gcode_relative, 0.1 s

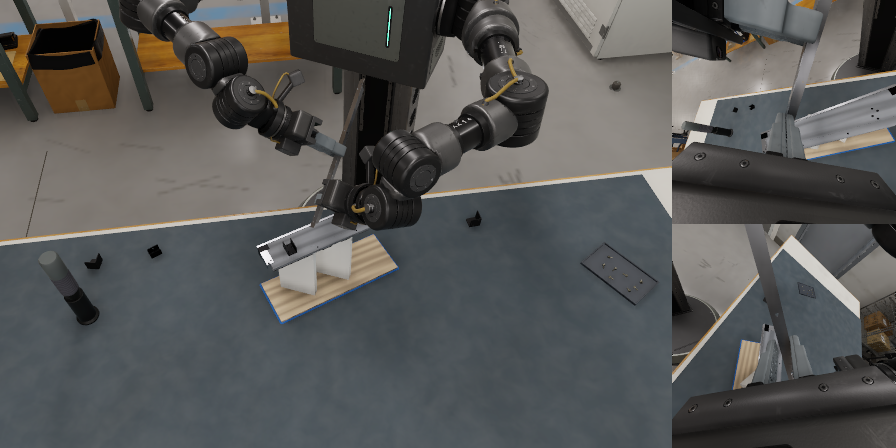R 493 97 351, -37 70 -61, 33 71 62, 18. L 582 109 303, -34 -71 -62, -37 70 -61, 0. Base. Camera 1206 389 1099, -57 -23 -78, -38 92 1

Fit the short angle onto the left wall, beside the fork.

T1 G91 G1 X0.0 Y-0.1 Z-0.4 A0.0 B0.0 C0.0 S16.6
T2 G91 G1 X0.0 Y0.0 Z0.0 A0.0 B0.0 C0.0 S3.3
